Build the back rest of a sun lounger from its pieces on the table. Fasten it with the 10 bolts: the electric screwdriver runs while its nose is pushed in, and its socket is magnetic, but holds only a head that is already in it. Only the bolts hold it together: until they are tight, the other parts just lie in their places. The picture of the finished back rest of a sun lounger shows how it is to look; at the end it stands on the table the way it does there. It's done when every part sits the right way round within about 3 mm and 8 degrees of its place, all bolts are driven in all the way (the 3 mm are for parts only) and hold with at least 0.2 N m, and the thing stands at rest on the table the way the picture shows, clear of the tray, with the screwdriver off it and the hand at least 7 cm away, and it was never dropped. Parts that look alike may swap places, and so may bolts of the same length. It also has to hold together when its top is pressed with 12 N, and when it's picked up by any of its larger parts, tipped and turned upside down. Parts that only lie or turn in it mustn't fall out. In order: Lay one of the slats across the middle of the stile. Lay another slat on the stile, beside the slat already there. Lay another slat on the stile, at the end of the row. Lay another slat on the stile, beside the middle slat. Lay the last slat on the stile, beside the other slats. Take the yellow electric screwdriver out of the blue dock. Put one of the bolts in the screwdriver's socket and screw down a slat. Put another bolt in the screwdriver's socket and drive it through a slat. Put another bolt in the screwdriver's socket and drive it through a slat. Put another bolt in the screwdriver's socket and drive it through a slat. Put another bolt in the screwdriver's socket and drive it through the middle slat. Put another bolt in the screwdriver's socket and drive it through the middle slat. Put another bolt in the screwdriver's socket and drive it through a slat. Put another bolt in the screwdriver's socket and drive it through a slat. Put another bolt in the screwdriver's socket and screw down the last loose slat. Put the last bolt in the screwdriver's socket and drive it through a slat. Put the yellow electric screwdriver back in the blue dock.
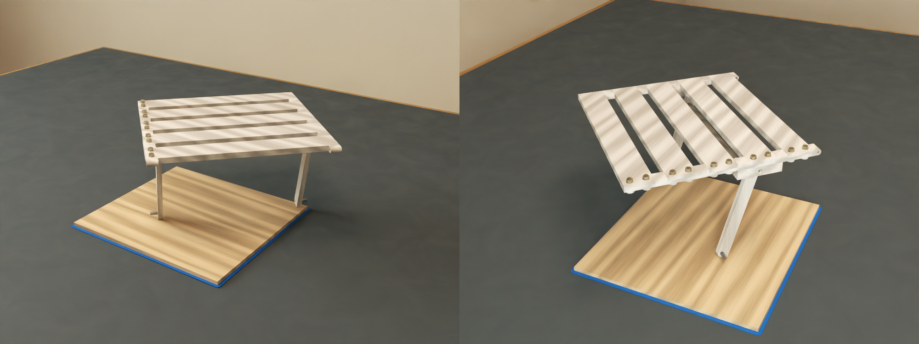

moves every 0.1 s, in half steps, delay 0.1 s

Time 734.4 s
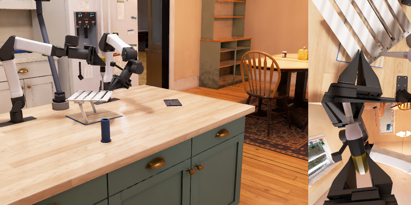C515 R434566717595512530469504595028 L437604706452581467438495578003

R455704483
hold
hold
R455704481
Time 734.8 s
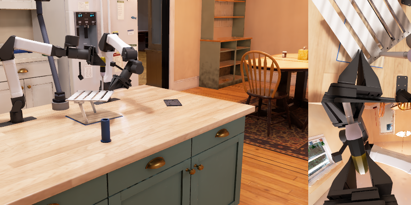C515 R433566717595512530469504595028 L437604706452581467438495578003

R455706481
hold
R455704483477500571500
hold
